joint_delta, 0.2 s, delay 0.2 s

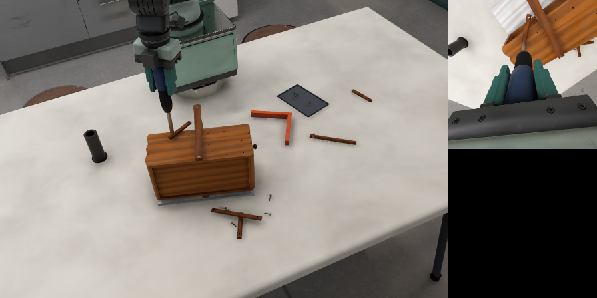R joints 1 20 -24 111 6 49 15, 398 -195 316, 1 -6 -100, 68 73 -4, 36. Camera 1240 -337 920, -67 22 -70, 39 92 -8

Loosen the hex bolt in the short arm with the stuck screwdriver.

R493512500502493496511464
